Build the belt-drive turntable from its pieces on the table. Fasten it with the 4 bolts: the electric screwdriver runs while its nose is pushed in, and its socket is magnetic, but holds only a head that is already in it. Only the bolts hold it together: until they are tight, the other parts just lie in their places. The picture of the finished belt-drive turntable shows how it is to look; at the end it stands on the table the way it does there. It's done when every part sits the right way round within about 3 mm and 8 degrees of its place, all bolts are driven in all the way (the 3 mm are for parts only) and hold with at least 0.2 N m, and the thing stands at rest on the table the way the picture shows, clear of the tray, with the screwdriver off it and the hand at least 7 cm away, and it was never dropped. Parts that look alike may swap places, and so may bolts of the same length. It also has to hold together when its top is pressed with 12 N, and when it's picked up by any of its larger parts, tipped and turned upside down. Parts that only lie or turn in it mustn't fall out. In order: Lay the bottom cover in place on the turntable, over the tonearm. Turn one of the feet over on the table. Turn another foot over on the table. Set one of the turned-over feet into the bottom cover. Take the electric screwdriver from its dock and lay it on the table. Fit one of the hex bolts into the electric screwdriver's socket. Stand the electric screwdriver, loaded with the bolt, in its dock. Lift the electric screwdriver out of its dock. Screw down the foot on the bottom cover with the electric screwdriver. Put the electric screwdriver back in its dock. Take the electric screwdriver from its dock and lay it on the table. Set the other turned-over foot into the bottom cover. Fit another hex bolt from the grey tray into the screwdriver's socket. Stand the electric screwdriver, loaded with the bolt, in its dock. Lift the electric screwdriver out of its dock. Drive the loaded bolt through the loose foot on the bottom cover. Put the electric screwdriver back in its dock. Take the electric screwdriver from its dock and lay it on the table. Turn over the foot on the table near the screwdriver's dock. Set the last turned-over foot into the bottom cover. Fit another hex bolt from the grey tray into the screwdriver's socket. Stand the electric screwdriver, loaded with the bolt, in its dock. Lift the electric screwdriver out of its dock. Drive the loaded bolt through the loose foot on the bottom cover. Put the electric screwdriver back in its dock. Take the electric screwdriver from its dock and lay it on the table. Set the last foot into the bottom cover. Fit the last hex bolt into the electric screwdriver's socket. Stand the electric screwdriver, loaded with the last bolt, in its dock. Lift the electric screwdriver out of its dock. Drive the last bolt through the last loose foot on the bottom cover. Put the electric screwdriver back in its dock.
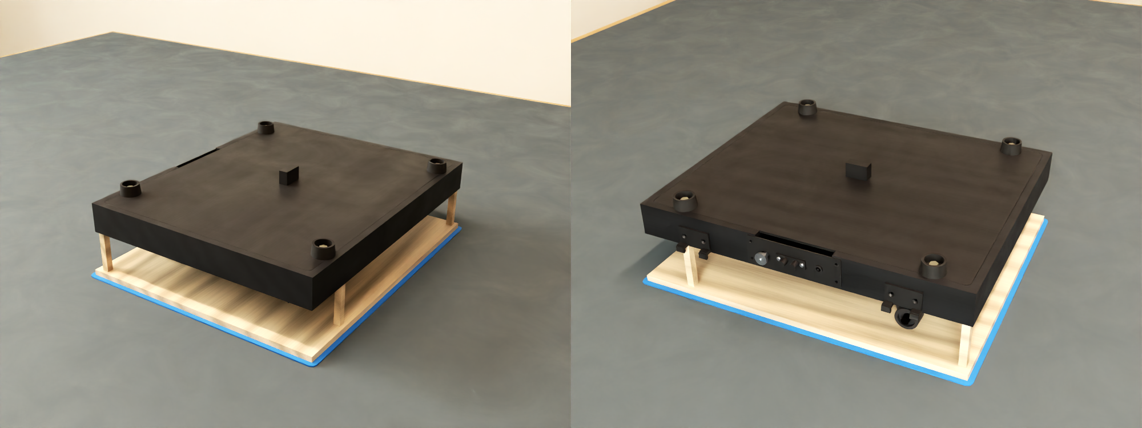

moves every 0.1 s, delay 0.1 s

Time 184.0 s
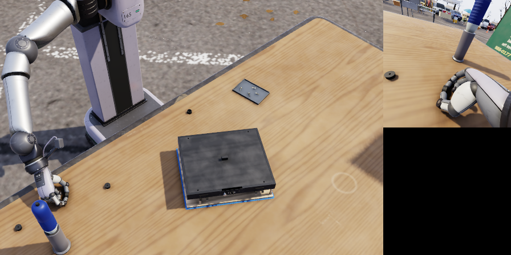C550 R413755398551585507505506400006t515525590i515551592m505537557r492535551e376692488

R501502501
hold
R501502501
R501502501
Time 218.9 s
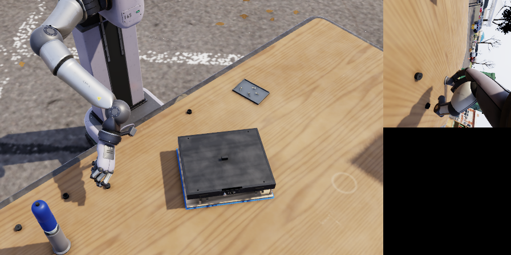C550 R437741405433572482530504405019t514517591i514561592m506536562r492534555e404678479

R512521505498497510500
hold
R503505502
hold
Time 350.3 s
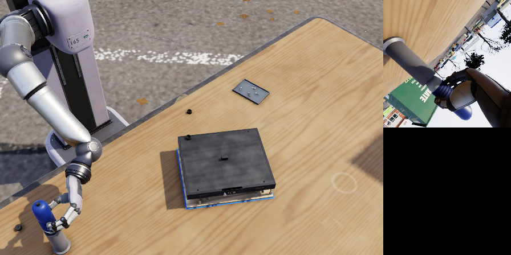C550 R418718361422515439562501421031t513518604i518562605m503563605r490563602e389668446

R500470501m500497500e492486503
R500457501499500500500
R501445502
R501437502t499517496
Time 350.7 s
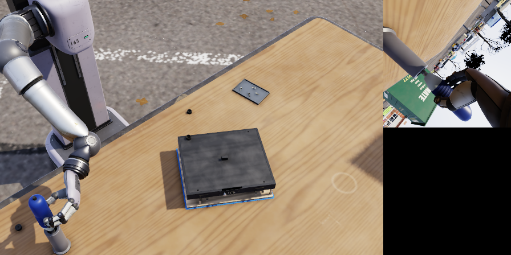C550 R418708361422515439562501421031t514519604i518563605m503563606r490562602e387662448

R501431502r500497500e486471510
R501432503501500499500t498516496i500490498
R503448507505500494500m500496499
R506468512509500488500
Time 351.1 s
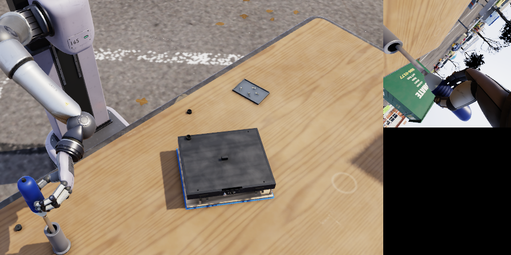C550 R418689361422516439562501421031t514519604i518563605m503563606r490562603e383654451

R509487516513500483500
R510497518515499481500
R511502518516499480500
R510504518516499480500
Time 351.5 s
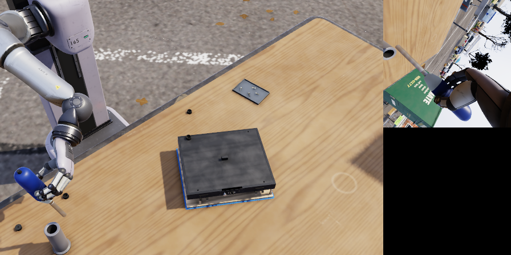C550 R421688366427539443562502422031t514519604i518563605m503563606r490562603e379651452

R511504518516500480500t497516496e484501498
R511504518516500480500m501496499
R510504518516500480500
R509505517516500480500r500496499
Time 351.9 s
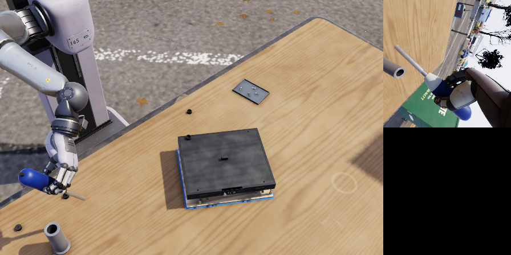C550 R424690371438562452563502422031t513519604i518563605m504563606r490563603e374651451

R508505518516500480500
R508506518516500480500i499490498
R509509517516499480500
R509512517516499480500
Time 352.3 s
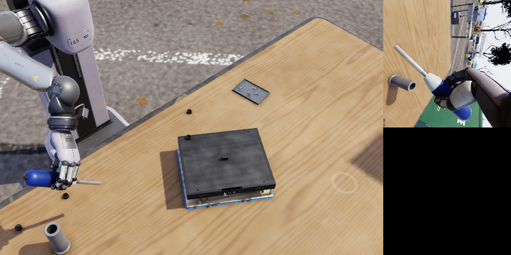C550 R427694376453581464563502423031t513519604i518562605m504563606r489562603e369652450

R509518516516500480500
R510523516516500480500e481517492
R510529516516500480500
R510534516516500479500
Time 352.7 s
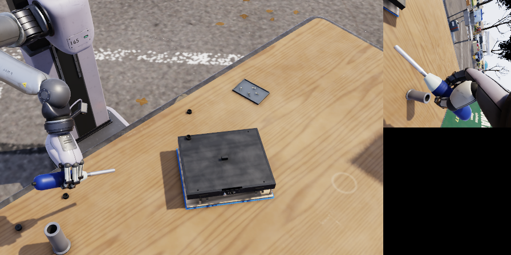C550 R431701381471593479564502423031t513519604i517562605m504563606r489562603e364656448

R508538516516500480500
R508541517516500480500
R508542518516500480500
R508545518516500480500
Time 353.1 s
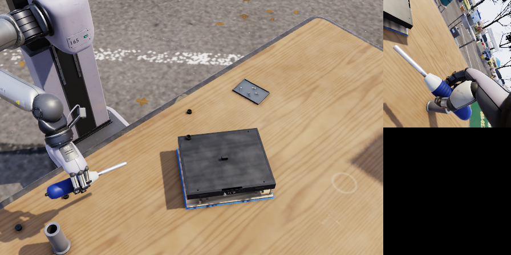C550 R434714386491600496565502424031t512519604i517562605m504563606r489563603e358663446

R507551516514500482500t500517495
R505556513511500486500e491531494
R503556508507500491500
R502550505
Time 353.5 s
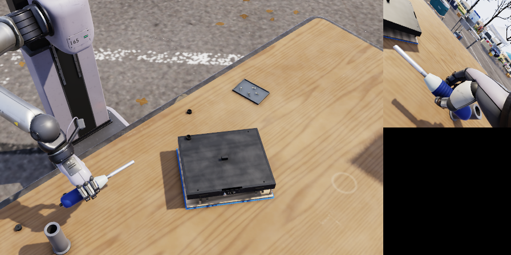C550 R436731390508599509565502424031t512519604i517562605m504563606r489563603e355671444

R501538503
R500527503m499496499
hold
hold
